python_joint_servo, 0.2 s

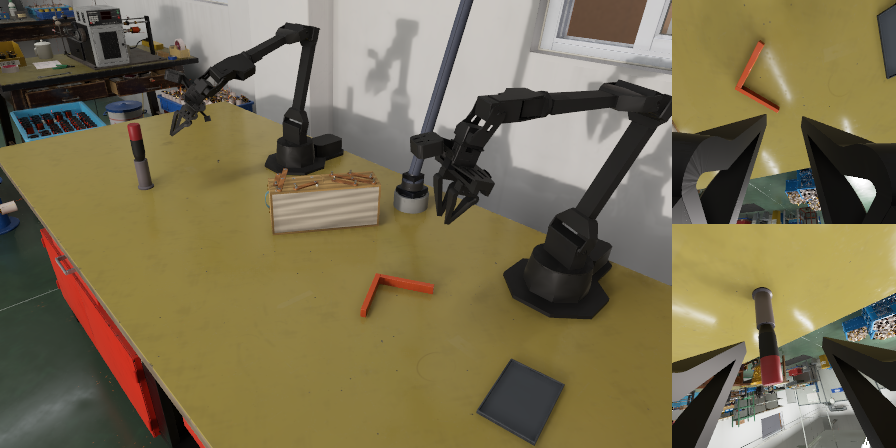R joints 1 -15 123 -34 38 61, 447 -533 194, 61 -33 -72, 59 80 13, 66. L joints 26 -22 112 1 73 -1, 328 335 231, 25 -14 -96, 46 89 -1, 30. Camera 1002 781 664, -58 -64 -50, -74 67 1
right.servo_j([0.018, -0.268, 2.150, -0.596, 0.658, 1.068])
right.gripper.move(0.066)
left.servo_j([0.460, -0.386, 1.963, 0.012, 1.276, -0.026])
left.gripper.move(0.030)

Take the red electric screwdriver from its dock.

right.servo_j([-0.083, -0.208, 2.119, -0.636, 0.574, 0.978])
